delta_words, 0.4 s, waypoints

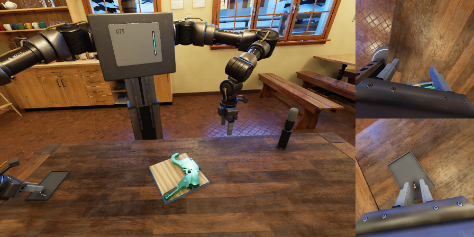R -600 528 423, 23 81 53, 92 0 -40, 26. L 216 430 656, 0 100 0, 8 0 -100, 80. Base. Camera 572, -2 49 87, 100 5 0

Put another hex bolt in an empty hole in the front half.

R down 9 tipaway 0 L right 0 ccw 1 B500500500
